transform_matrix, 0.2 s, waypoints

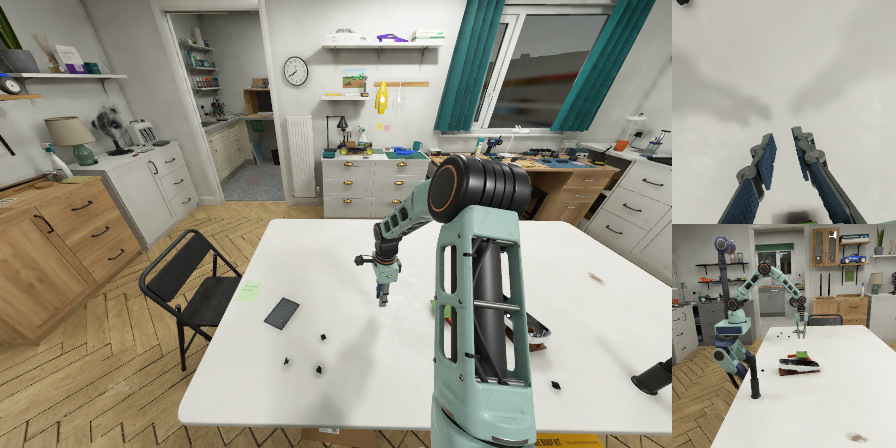R 535 -17 75, -1 -4 -100, 99 12 -2, 26. Base. Head 1 33. Camera 9 136 725, 84 1 -54, 1 -100 0
matrix: -0.118 0.993 -0.011 0.535 0.992 0.117 -0.043 -0.017 -0.041 -0.016 -0.999 0.075; gripper: 0.026
base: 0.000 0.000 0.000
head: 0.015 0.574

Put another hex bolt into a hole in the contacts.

matrix: -0.178 0.984 -0.005 0.532 0.984 0.178 -0.003 0.033 -0.002 -0.006 -1.000 0.071
head: 0.015 0.573
